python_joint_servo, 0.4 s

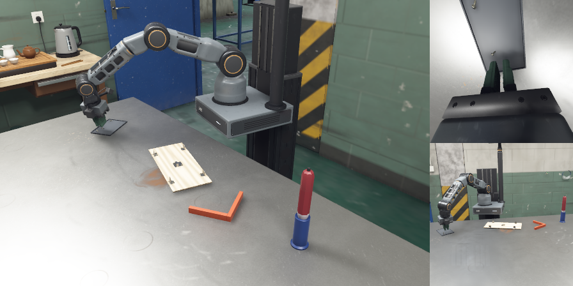R joints 16 61 65 -15 63 -51, 583 -194 810, -20 -18 -96, -68 74 1, 10. Torso joints 480. Base. Camera 825 1337 1477, -40 -79 -47, -89 46 -2
arm.servo_j([0.280, 1.073, 1.133, -0.256, 1.098, -0.886])
arm.gripper.move(0.010)
torso.move(0.480)
base.move(0.000, 0.000, 0.000)

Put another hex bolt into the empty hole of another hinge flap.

arm.servo_j([0.260, 1.003, 1.279, -0.350, 0.896, -1.317])
